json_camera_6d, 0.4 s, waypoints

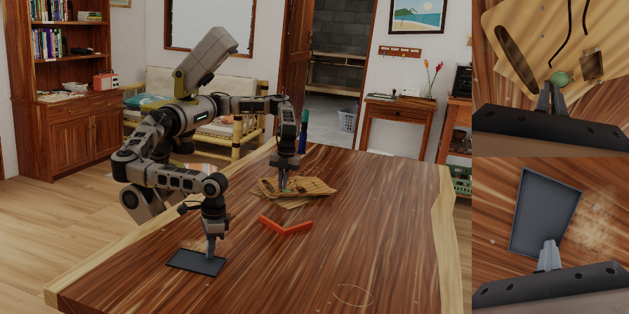R -73 274 1221, -7 95 31, -24 -32 92, 0. L 180 110 1663, -9 97 25, 93 17 -33, 6. Base. Camera 669, 6 -95 -31
{"right": {"position": [-0.073, 0.274, 1.221], "rotation": [-0.969, 0.005, -0.249, -0.237, -0.318, 0.918], "gripper": 0.000}, "left": {"position": [0.180, 0.110, 1.663], "rotation": [0.364, -0.199, 0.910, 0.927, 0.169, -0.334], "gripper": 0.006}, "base": [0.000, 0.000, 0.000]}

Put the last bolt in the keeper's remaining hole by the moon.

{"right": {"position": [-0.078, 0.281, 1.203], "rotation": [-0.969, 0.005, -0.249, -0.238, -0.318, 0.918], "gripper": 0.000}, "left": {"position": [0.181, 0.111, 1.663], "rotation": [0.363, -0.199, 0.910, 0.928, 0.169, -0.333], "gripper": 0.000}, "base": [0.000, 0.000, 0.000]}
